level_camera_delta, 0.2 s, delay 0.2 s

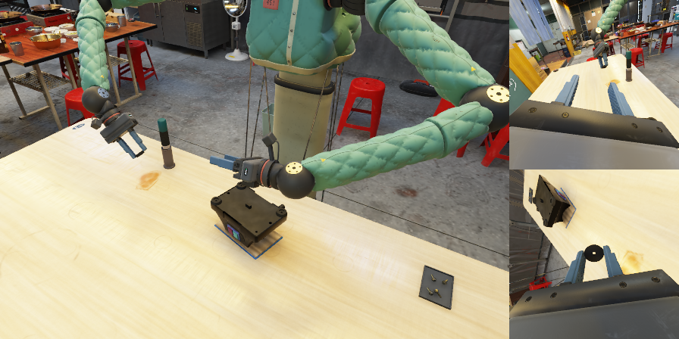R -380 622 924, 60 72 -35, -80 55 -26, 34. L -77 495 702, -86 9 50, 48 45 75, 54. Camera 797, 1 60 80, 100 -2 0

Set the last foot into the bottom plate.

R564460448489503475494 L483492505499500512500
